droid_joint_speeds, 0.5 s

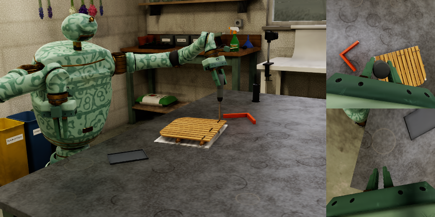R joints 102 62 -73 106 138 -129 136, 519 -328 901, 0 0 -100, 71 71 0, 14. L joints 104 60 -64 82 113 -108 49, 649 423 974, 42 -4 -91, -9 -100 0, 34. Torso joints 173. Base. Camera 1631 -921 1314, -69 68 -26, 71 71 -4

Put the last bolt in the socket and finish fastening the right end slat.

[0.00, 0.00, 0.00, 0.00, 0.00, 0.00, 0.00, 0.87, -0.04, 0.01, 0.00, 0.02, -0.03, 0.05, -0.02, 0.78, 0.000, 0.000, 0.000, 0.000]
